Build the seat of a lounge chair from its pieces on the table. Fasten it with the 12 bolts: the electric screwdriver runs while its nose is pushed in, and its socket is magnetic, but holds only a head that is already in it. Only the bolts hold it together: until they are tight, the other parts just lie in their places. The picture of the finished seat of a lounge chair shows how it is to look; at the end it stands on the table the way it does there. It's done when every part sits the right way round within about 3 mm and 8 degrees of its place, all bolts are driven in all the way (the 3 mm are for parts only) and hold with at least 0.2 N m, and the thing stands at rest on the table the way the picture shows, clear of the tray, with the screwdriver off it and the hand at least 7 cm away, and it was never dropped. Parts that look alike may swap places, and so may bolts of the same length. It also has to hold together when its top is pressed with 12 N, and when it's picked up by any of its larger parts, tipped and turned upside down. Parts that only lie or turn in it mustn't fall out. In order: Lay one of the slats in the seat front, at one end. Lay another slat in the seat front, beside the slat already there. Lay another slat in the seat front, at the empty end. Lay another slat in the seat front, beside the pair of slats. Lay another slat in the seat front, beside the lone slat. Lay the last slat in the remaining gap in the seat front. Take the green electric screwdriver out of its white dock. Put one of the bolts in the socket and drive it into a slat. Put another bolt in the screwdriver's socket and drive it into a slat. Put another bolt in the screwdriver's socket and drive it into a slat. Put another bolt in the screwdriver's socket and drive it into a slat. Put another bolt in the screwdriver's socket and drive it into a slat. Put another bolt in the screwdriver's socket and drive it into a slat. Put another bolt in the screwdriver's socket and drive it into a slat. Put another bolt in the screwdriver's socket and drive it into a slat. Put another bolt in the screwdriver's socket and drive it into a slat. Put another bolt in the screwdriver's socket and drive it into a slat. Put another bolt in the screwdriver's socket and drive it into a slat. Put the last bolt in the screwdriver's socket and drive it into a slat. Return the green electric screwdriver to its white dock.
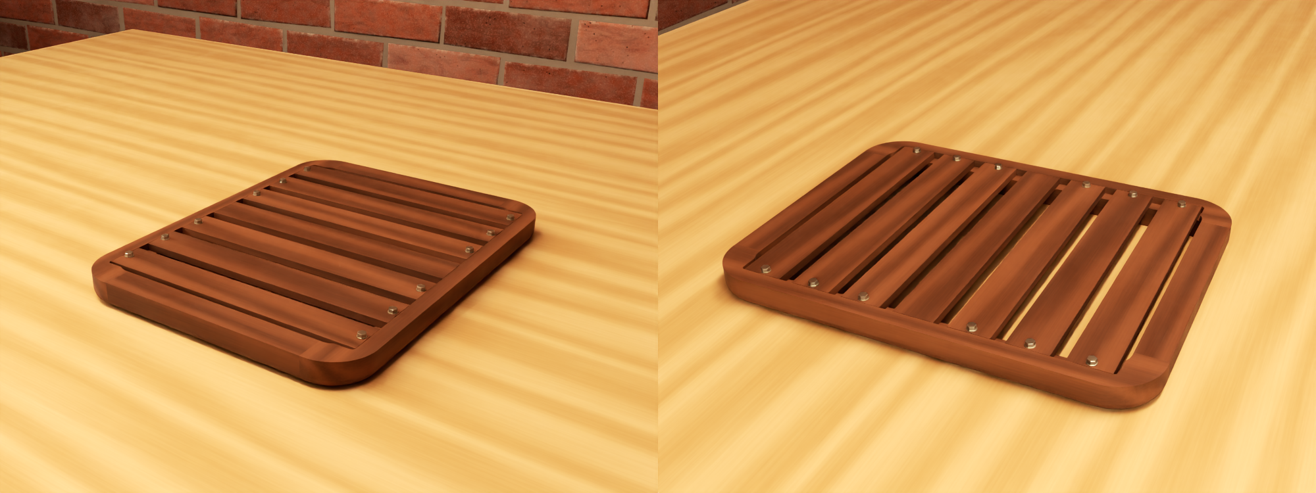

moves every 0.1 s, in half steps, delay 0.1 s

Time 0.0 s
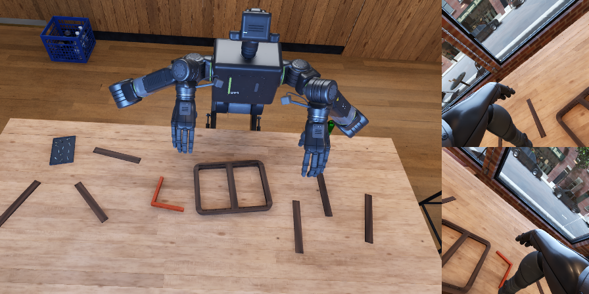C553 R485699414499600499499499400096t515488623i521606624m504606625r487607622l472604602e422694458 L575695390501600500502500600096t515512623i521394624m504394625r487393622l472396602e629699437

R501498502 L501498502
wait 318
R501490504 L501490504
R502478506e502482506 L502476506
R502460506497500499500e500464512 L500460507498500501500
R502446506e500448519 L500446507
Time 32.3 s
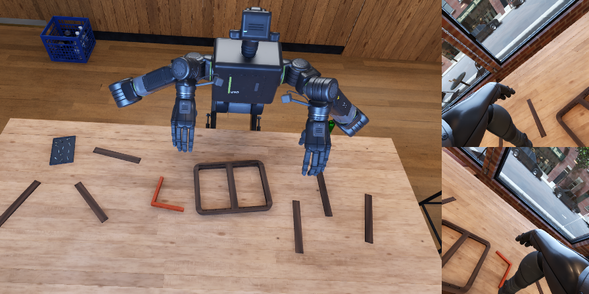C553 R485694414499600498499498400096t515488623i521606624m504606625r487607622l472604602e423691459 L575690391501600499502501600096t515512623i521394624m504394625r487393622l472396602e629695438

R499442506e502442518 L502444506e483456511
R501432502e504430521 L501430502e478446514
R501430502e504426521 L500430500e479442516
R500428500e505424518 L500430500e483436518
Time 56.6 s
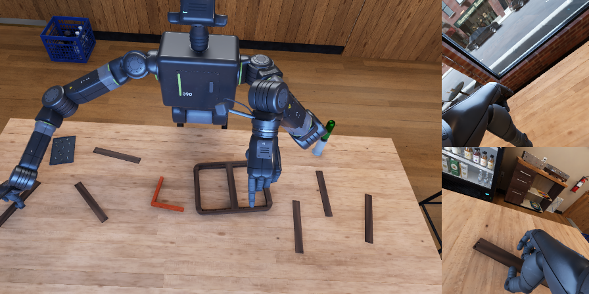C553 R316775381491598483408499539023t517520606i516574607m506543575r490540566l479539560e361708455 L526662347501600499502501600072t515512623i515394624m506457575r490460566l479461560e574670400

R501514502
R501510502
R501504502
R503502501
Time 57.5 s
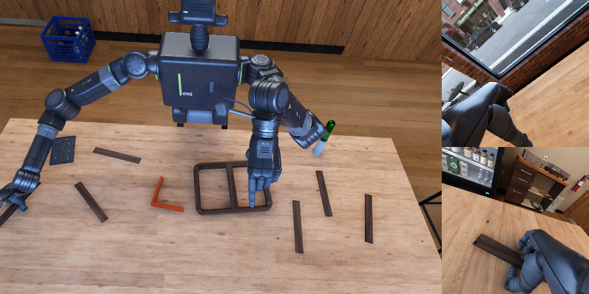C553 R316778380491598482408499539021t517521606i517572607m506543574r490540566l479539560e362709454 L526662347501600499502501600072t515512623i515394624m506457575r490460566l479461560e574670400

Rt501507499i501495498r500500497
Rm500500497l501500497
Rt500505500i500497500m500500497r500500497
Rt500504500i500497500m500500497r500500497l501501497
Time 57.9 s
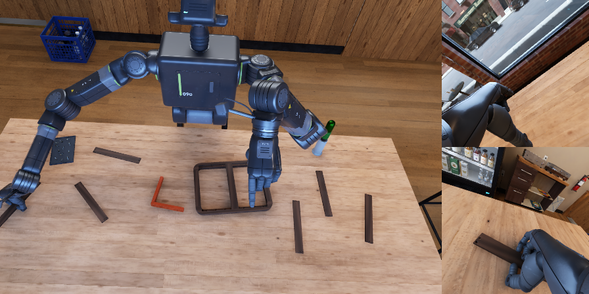C553 R316778380491598482408499539014t517527605i518567606m506543571r491540563l479539557e362709454 L526662347501600499502501600072t515512623i515394624m506457575r490460566l479461560e574670400

Rt500504500m500500497r500500497
Rt500505499i500496499m500500497r500500497l500500498
Ri500495499m500500497r500500497l500500498
Rt500506499i501495499m500500497l500500498
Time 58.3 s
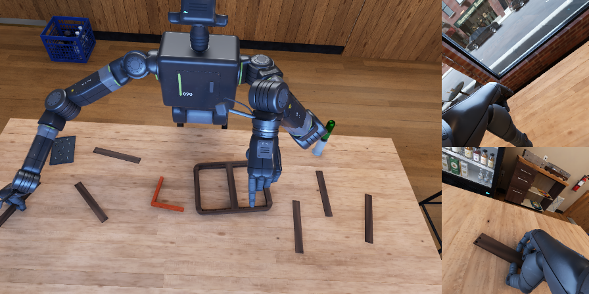C553 R316778380491598482408499539013t517527605i517567606m506544567r491540559l479540554e362709454 L526662347501600499502501600072t515512623i515394624m506457575r490460566l479461560e574670400

Rm500500497r499501498l500501498
Rm500501498
Rl500501499
Rm500501499r500502499l500501499
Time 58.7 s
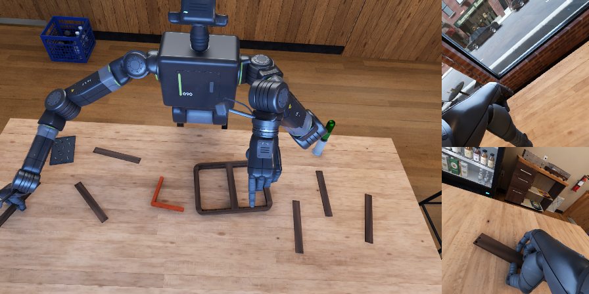C553 R316778380491598482408499539013t517527606i518567607m506545563r490543556l478541551e362709454 L526662347501600499502501600072t515512623i515394624m506457575r490460566l479461560e574670400

hold
hold
hold
Rr500501500
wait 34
R501484502 Lt500494502i500505502
R501458502 Lt500489502i500511502
R507426500499498498500i501494498 Lt500489501i500511501
R519404500497498495500t501506498 Lt500490499i500512496
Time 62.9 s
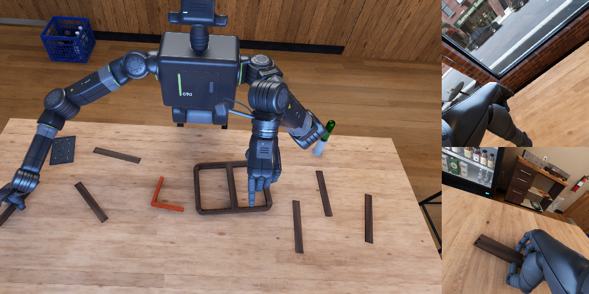C553 R316774380491598482408499539013t517528606i518567607m506545563r490543556l478541551e360706456 L526662347501600499502501600059t515504625i515403626m506457575r490460566l479461560e574670400

R539404494493496486500 Lt500492495i500510491
R559418485488494474500e480458520 Lt499490490i500512484
R578438477485490467500 Lt501488483i501511486
R591450474482490462500 Lt501490487i500503493
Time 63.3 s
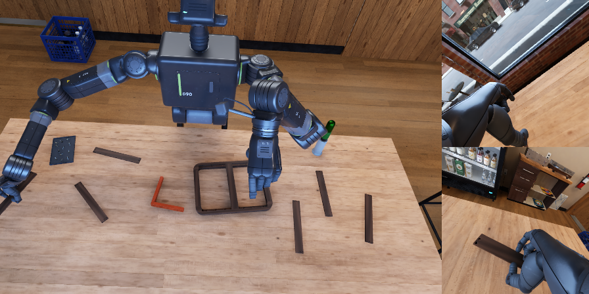C553 R325757378503597476407511536013t518528606i518567607m506545563r490543556l478541551e356698461 L526662348501600499502501600037t515490617i516420612m506457575r490460566l479461560e574670400

R595458474480490458500 Lt500496493i500503498
R597462472479490457500 Lt500497497
R596466475481488457500 Lt500498499i501503499m500500499r500500499
R594470479481488457500 Lt500491498i501508497m500500497r500500498l500500498
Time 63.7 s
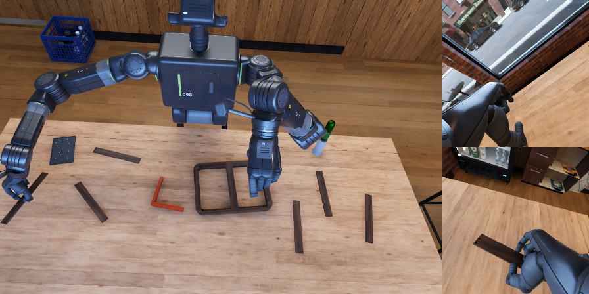C553 R344749372530589465412540526013t518528606i518567607m506545563r490543556l478541551e355696463 L526662347501600499502501600027t516483607i516425608m506457575r490460566l479461560e574670400

R594470479479490457500 Lt501486497i502513495m500500497r500500497
R594470476479490457500 Lt500501500i499498501m500500501r500500501l500500501
R598470474479490457500
R600472473481488457500
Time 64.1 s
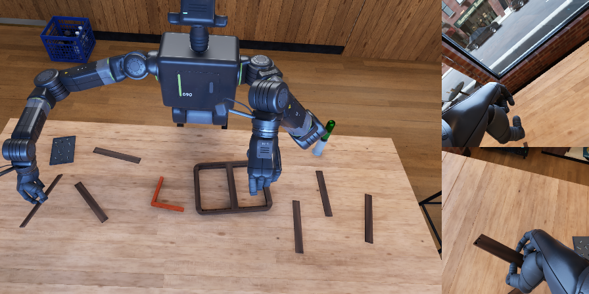C553 R362742367556571457426566513013t518528606i518567607m506545563r490543556l478541551e355696465 L526662347501600499502501600018t516476605i517430606m506457573r490460565l478461559e574670400

R600474473481490457500e505512497 L496506501499494506500i500498500e503500501
R602472474480490458500 L486516500500482514500e507504503
R601474475480490458500 L475528498502470525500e509508503
R601476475480490458500 L465536497502462532500e509510503
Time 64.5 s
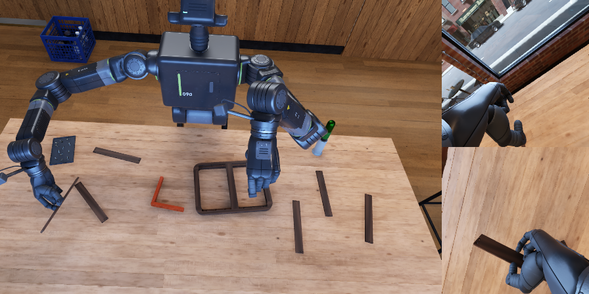C553 R382736362576546454447585498013t518528606i518567607m506545563r490543556l478541551e356699464 L523664347495600499494501600025t516481606i517426607m506457574r490460566l478461560e575671400

R600476473479490457500 L459540496501458535500e512510504
R600474473480490458500 L459540496501456538500e512508504
R601476475480490458500 L460544497502454539500e512510504
R601468475478490459500 L458544499502454539500e507512503
